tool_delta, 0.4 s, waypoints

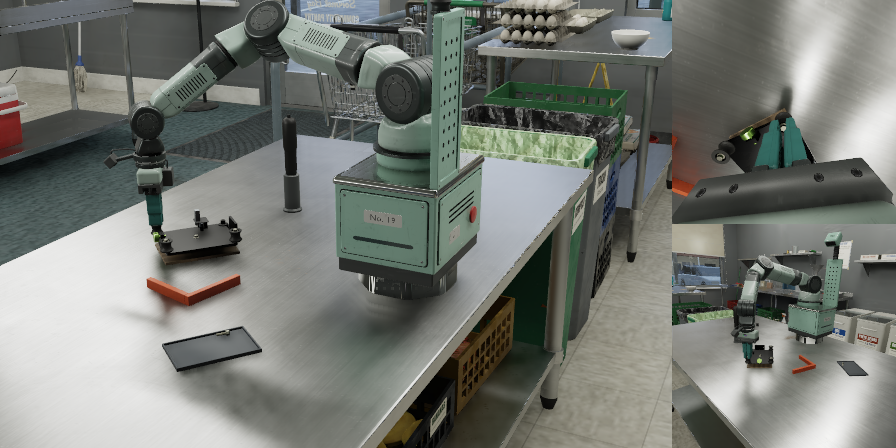R -408 647 1792, 0 100 0, -7 0 100, 9. Camera 713, -1 35 94, 100 2 0

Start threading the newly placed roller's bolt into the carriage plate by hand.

R500500500500500500497
